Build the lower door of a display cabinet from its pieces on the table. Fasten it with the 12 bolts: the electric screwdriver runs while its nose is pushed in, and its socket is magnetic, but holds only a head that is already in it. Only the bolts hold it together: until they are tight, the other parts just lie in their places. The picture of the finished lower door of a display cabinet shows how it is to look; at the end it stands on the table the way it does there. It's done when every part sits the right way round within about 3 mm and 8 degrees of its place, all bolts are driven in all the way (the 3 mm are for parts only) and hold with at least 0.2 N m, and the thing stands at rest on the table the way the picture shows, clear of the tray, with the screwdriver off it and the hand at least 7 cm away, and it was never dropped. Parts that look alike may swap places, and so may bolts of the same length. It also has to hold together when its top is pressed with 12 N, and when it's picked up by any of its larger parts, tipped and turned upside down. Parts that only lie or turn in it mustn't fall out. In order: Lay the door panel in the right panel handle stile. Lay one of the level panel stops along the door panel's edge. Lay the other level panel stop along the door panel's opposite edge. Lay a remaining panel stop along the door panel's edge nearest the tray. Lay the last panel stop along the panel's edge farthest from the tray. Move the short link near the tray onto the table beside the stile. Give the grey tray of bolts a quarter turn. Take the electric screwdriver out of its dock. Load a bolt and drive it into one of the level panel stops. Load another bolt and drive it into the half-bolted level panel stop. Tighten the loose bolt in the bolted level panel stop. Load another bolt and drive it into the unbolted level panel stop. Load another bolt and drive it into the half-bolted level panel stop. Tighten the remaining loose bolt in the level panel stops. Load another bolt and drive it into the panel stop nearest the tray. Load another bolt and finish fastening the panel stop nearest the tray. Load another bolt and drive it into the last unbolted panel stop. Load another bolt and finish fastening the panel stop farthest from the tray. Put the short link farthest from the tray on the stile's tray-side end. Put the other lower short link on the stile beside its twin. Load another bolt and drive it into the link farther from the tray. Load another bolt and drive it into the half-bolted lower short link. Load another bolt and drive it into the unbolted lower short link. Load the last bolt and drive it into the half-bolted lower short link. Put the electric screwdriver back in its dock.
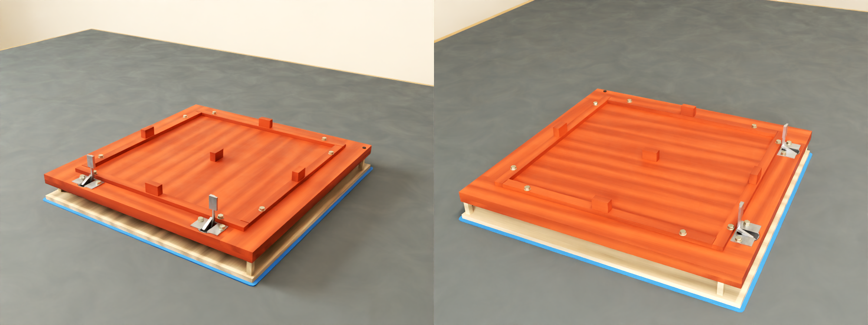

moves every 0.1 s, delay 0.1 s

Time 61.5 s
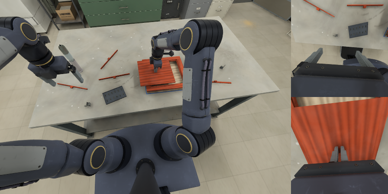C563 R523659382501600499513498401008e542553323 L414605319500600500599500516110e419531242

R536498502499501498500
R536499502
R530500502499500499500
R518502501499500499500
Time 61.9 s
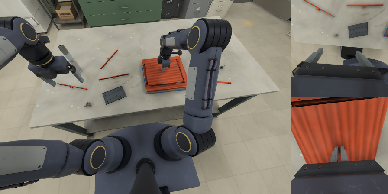C563 R535659383503600497513497401008e548553323 L414605319500600500599500516110e419531242

R509505500
R502506499
R500504499
R499502500
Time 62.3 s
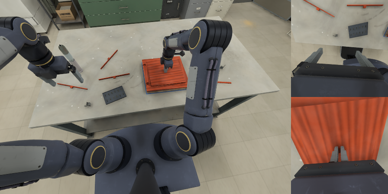C563 R538662383504600497512496401008e548555325 L414605319500600500599500516110e419531242

R498500501
R497500501501500501500
R497500501
R497500501501500501500
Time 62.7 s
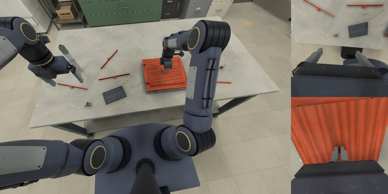C562 R537663384503600497513497401008e548555325 L414605319500600500599500516110e419531243

R498501501502500501500
R498501501502500502500
R498501501
R498501500501500501500
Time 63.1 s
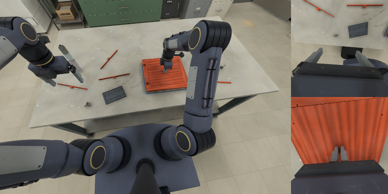C562 R537664384501600499513499401008e548555325 L414605319500600500599500516110e419531243

R499500500
hold
R500500499
hold
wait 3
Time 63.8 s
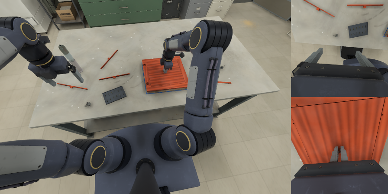C562 R537664384501600499513499401008e549555325 L414605319500600500599500516110e419531243

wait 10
R500500499500500500514
R500500499500500500510
hold
hold
hold
hold
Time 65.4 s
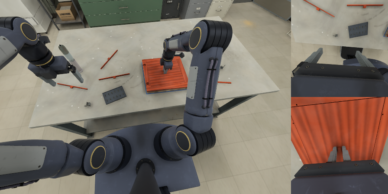C562 R537664384501600499513499401018e549555325 L414605319500600500599500516110e419531243

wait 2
R500496499
R500489499
R500482500
R501478500
R501480499
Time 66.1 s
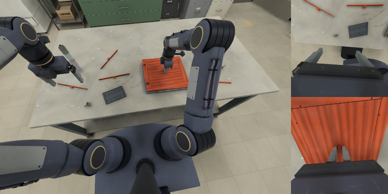C562 R537659384501600499513499401018e549552322 L414605319500600500599500516110e419531243

R500484499
R500489500
hold
hold
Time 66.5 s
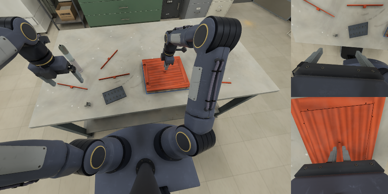C562 R537653384501600499513499401018e550550320 L414605319500600500599500516110e419531243

hold
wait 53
L500499499500500500497
R500493499 L497501502500504500500
R500482498 L491504505500509500493
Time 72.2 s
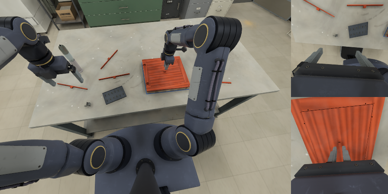C562 R537652384501600499513499401018e550550320 L413606320500600500599500514110e419531243

R503475494500494501500 L484508510500515500500
R506472486500486501500 L478511514500521500494
R509474480500480500500 L476513517500524500500
R511475476500476500500 L474513518501526500495
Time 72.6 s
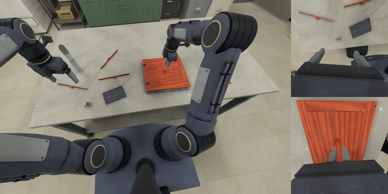C562 R539641379500600500531500405018e555544312 L404610326500600499599500484097e419532252

R512477475499475500500 L474513518501526500500
R512477475499474500500 L474513518501526500495
R512477475500474500500 L474514518501526501500
R512477475500474500500 L473514518500527501495
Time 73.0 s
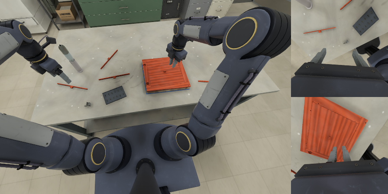C562 R545629367500600500569500427018e562537300 L391617335501600500582499443082e416534263

R512476475500474500500 L474513518500527500500
R511476475499473500500 L474513518501526500495
R511476475499474500500 L474512517501526500500
R511476475500474500500 L473512518501527501494
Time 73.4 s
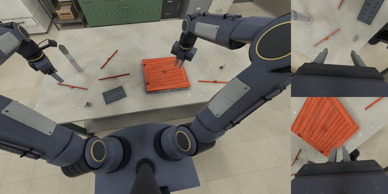C562 R549620358500600500590500455018e569533288 L381623342501600499558499418077e411540274

R511477476500474500500 L474513518501526501500
R512477475499474500500 L474513518500526500495
R512478476499475500500 L473513518500526500500
R511479478500476500500 L473513518501526501496
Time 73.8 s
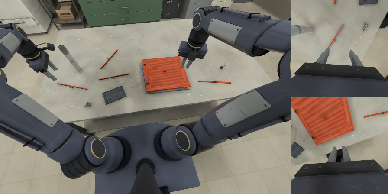C562 R555610347500600501600500497018e573532275 L368629352501600499517499401062e404549284

R508482482500480500500 L474513517501525501500
R506487487500486500500 L476513516501524500500
R503493493499493500500 L481510513500519500500
L487506509500514501500
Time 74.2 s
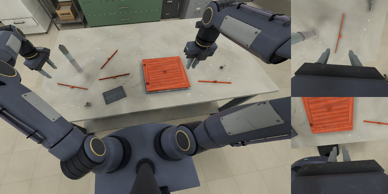C562 R557605343500600501599500515018e576532268 L358634358501600499485499401062e398560292

R501499498500499500500 L493503505501508501500
R501500499 L498501501501503500503
L500499499
hold
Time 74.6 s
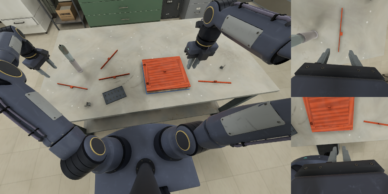C562 R557605343500600501599500516018e575532267 L357635359501600499480500402065e397563294

L500499499500499500495
hold
L501499499
L501499499500500501505
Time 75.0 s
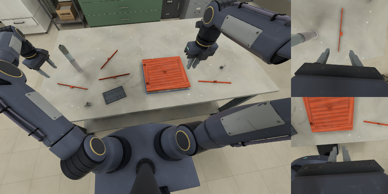C562 R557605343500600501599500516018e575532267 L357635359501600499481499402065e397563294

hold
hold
hold
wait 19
L504504498500500500494
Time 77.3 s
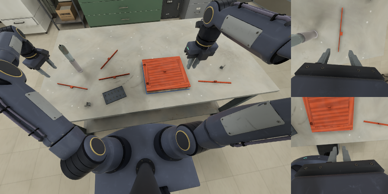C562 R557605343500600501599500516018e575532267 L357635359500600499481499402060e397562293

L511512497
L519522496500500500483
L526532494
L530537493500500500488
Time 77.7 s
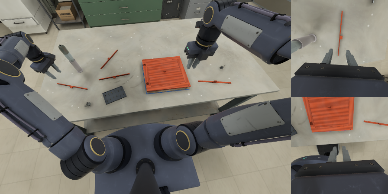C562 R557605343500600501599500516018e575532268 L366647357500600499481499402036e399560292

L532539493
L531539493500500500490
L529536493
L525532494
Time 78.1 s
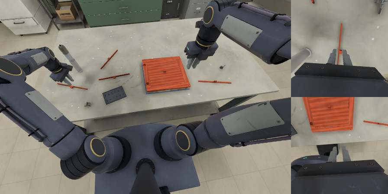C562 R557605343500600501599500516018e575532268 L379664355500600499480499402021e401560294

L516525496
L507519498
L502517499
L501512498501500500503
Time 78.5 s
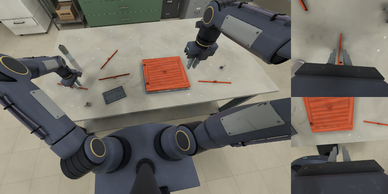C562 R557605343500600501599500516018e575532267 L382673354500600499480499402021e401563297

L500505499
hold
hold
L500501499500500500479
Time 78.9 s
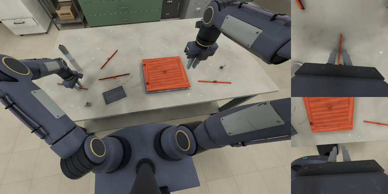C562 R557605343500600501599500516018e575532268 L382673354500600500480500402024e400563297

hold
hold
hold
hold
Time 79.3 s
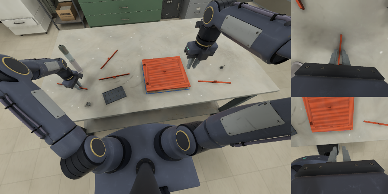C562 R557605343500600501599500516018e575532268 L382673354500600500480500402004e400563297

hold
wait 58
L500493499
L500482499
L501467499
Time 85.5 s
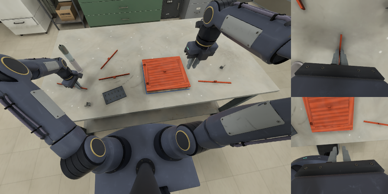C563 R557605343500600501599500516018e575532267 L382668354500600500480500402004e401561296

L501457499
L505455500499496500500
L512460502499491499500
L521467504500485500500
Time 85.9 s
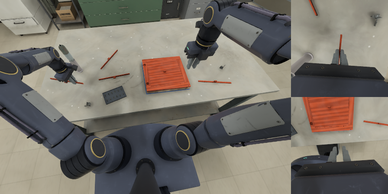C562 R557605343500600501599500516018e575532268 L384652355501600499487499401004e404553290

L529475505500478500500
L536482506500473500500e523487503
L540486507500471500500
L542487507500469500500
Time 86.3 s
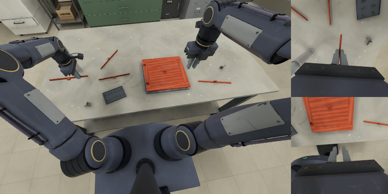C562 R557605343500600501599500516018e575532268 L401643358500600500531500405004e414547290

L543488506500468499500
L543487507500468499500
L542487507500468500500
L543488507499468500500
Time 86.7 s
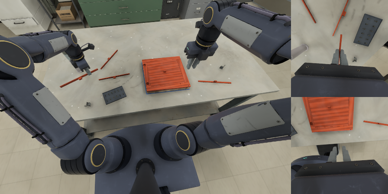C562 R557605343500600501599500516018e575532268 L418638361500600500567500426004e424543291

L542489507499469499500
L542489507500470498500
L540489506500472496500
R499493499 L538491507500474494500
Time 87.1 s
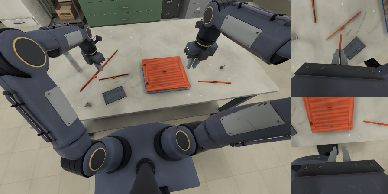C562 R557605343500600501599500516018e575532268 L436633364503600500593497462004e433542293

R497485499500498500505 L536492507500476491500
R485482502500491500500 L533493505500479488500
R468486506500481500504 L532493505500481486500
R456490508500474500500 L530495505499485484500
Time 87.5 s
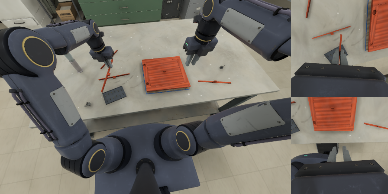C562 R550599344500600501595500530023e574531270 L451630367518598503598482494004e435542293

R451492509500472500500 L529496505499487481500
R451492508500472500500 L526497504500490479500
R450491509500471500503 L524497504501492476500
R451491509500470500500 L522498504502495474500
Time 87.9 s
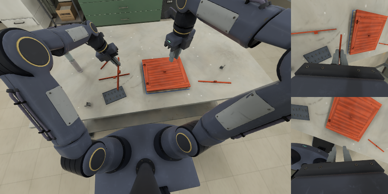C562 R529595349500600501574499567022e569532281 L463629369547588507588453510004e430544294

R451492509500470500506 L521499503502497471500e476513507
R451493509501471501500 L520499502503498469500
R451493509501471501500 L518499502505500469500
R451492509500471500500 L515498502506500468500
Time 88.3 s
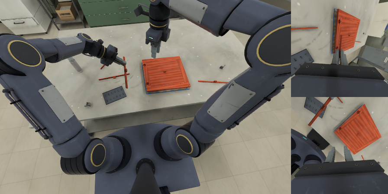C563 R507592353500600501538499593028e559534294 L472629371579560512559420510004e419551298

R450492509500471500504 L515498501505500467500
R454496508500473501500 L514497501505500469500
R459501507500476501500 L513497501505500471500
R468512505501481500500 L510497501504500476500
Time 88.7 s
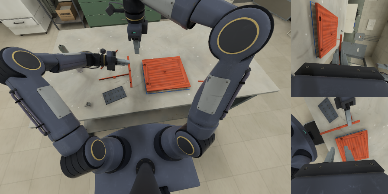C563 R487591357499600500497500600032e546539305 L478628372597516515516401503004e406567305

R480524503501487500500 L506498501503500483500
R489533501500492501500 L505499500502500490500
R497538501e502508510
R501535500
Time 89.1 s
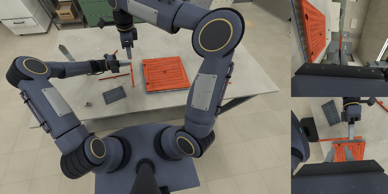C563 R480604358499600500484500599032e543542310 L480627373599499515499400500004e403576308

R502526499
R501514499
hold
hold
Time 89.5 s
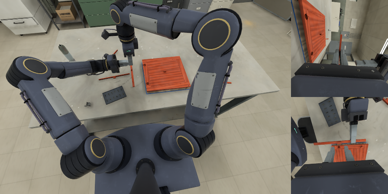C563 R481612358499600500485499599032e543543311 L480627373599499515499400501004e403575308

R501499499
hold
hold
L500499499500499500500
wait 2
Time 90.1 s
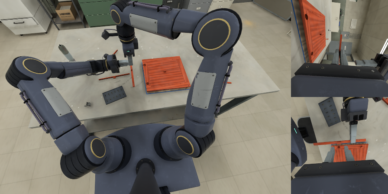C563 R481612358499600500485499599032e543543311 L480627372599499516499400501004e403575307

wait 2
L501499499
R500506499
R500517499500500499500
R500524498
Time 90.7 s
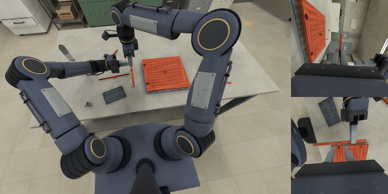C563 R480616358500600500485500599032e543543312 L480627372599499516499400501004e403575307

R500523498
R500521499
R500517499
R501512499
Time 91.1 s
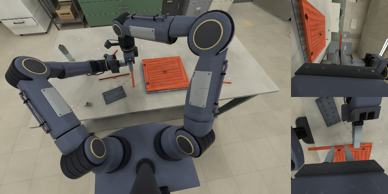C563 R480625358500600500485500599032e542545314 L480627372599499516499400501004e403575307

hold
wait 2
R500499499500500500468
hold
hold
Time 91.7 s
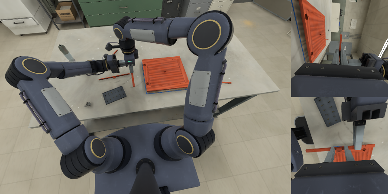C563 R480626358500600500485500599032e542545314 L480627372599499516499400501004e403575307

hold
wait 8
L501499499500500500519
hold
hold
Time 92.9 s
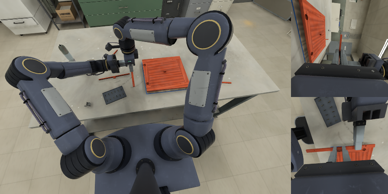C563 R480626358500600500485500599017e542545314 L480627373599499516499400501004e403575307

hold
hold
hold
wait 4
L496499498
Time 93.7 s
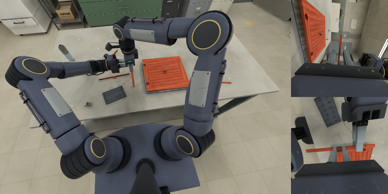C563 R480626358500600500485500599017e542545314 L480627372599499516499400501023e403575307

L486499497
L475499493500501502500
L466497487500501507500
R501500499501500501500 L461494480498500513500
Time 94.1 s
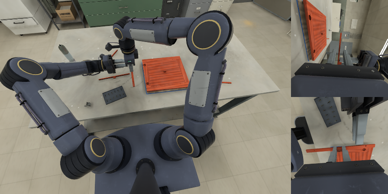C563 R480626358500600500485500599017e542545314 L470626370599504516504400501023e400572303

L463490472496500522500
L466488467495500529500
L467487464495501532500
R501499499 L466487464495501531500
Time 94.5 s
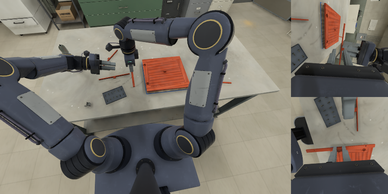C563 R480626358499600501485499599017e542545314 L454622357590542515541409507023e404551286

L465485464495500532500
L465485464495500531500
L464485463495501532500
L462484463494501532500
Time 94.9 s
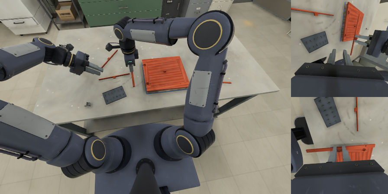C563 R480626358499600501485499599017e542545314 L438616341561578511577438513023e413536265

L461483463494501532500
L461483464495501532500
L464483465495500530500
L469485470495500526500
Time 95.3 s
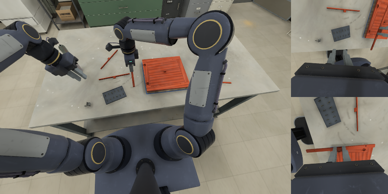C562 R480626358499600501485499599017e542545314 L421609326520598504597480516023e418532249

L476487478497501520500
L485492486498501512500
L494496493499500506500
hold
